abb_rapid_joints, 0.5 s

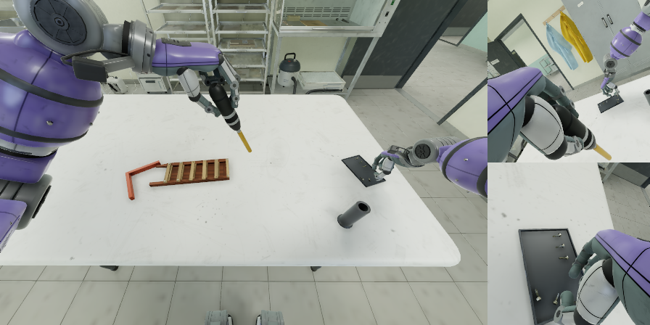R joints 92 65 -94 61 85 -37 28, 539 -511 795, -13 14 -98, 90 -40 -17, 11, tips 18 28 106, 18 65 108, 7 43 74, -10 41 66. L joints 83 40 -31 117 91 -71 -6, 462 37 1136, 10 -40 -91, -34 85 -41, 22, tips 15 -24 124, 24 -62 125, 6 -61 125, -10 -43 56. Torso joints 433. Base. Head 0 50. Camera 163 0 1311, 64 0 -77, 0 -100 0
T_ROB_R: MoveAbsJ [92.2,64.9,-93.7,61.1,84.6,-37.0,27.5], vmax, fine, tool0;
T_ROB_R: g_MoveTo 11.0;
T_ROB_R: Set_thumb [17.7,28.3,106.1];
T_ROB_R: Set_index [17.9,65.4,107.9];
T_ROB_R: Set_middle [6.6,43.3,74.1];
T_ROB_R: Set_ring [-9.9,40.6,65.7];
T_ROB_L: MoveAbsJ [82.7,40.3,-31.1,117.0,90.7,-71.0,-5.8], vmax, fine, tool0;
T_ROB_L: g_MoveTo 22.1;
T_ROB_L: Set_thumb [14.8,-24.4,124.4];
T_ROB_L: Set_index [24.0,-61.8,124.9];
T_ROB_L: Set_middle [6.0,-61.1,125.5];
T_ROB_L: Set_ring [-9.8,-43.1,55.6];
Set_torso [432.8];
Set_base [0.0,0.0,0.0];
Set_head [0.0,50.0];

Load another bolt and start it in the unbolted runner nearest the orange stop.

T_ROB_R: MoveAbsJ [83.5,66.1,-82.7,57.0,107.8,-33.3,-16.7], vmax, fine, tool0;
T_ROB_R: g_MoveTo 11.2;
T_ROB_R: Set_thumb [17.6,28.1,106.1];
T_ROB_R: Set_index [18.0,65.5,107.8];
T_ROB_R: Set_middle [6.6,43.3,74.2];
T_ROB_R: Set_ring [-9.9,40.8,65.0];
T_ROB_L: MoveAbsJ [82.7,40.3,-31.1,117.0,90.8,-71.0,-5.8], vmax, fine, tool0;
T_ROB_L: g_MoveTo 6.8;
T_ROB_L: Set_thumb [16.4,-46.7,117.7];
T_ROB_L: Set_index [22.3,-52.9,121.9];
T_ROB_L: Set_middle [5.5,-49.2,120.0];
T_ROB_L: Set_ring [-9.8,-43.1,55.7];
